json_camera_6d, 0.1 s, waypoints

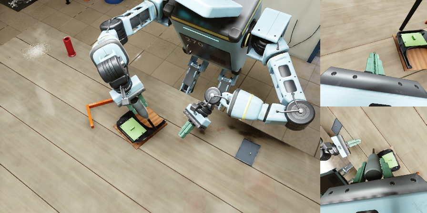R -78 2 994, 36 58 73, -83 55 -2, 37. L 93 117 1120, -60 76 22, -48 -58 66, 2. Base. Camera 1062, -1 -60 -80
{"right": {"position": [-0.078, 0.002, 0.994], "rotation": [0.419, 0.601, -0.681, -0.832, 0.554, -0.023], "gripper": 0.037}, "left": {"position": [0.093, 0.117, 1.120], "rotation": [-0.633, -0.290, -0.718, -0.484, -0.576, 0.659], "gripper": 0.002}, "base": [0.000, 0.000, 0.000]}

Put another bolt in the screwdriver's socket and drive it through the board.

{"right": {"position": [-0.076, 0.005, 0.995], "rotation": [0.417, 0.600, -0.682, -0.831, 0.556, -0.020], "gripper": 0.000}, "left": {"position": [0.050, 0.114, 1.130], "rotation": [-0.553, -0.395, -0.734, -0.496, -0.552, 0.671], "gripper": 0.004}, "base": [0.000, 0.000, 0.000]}
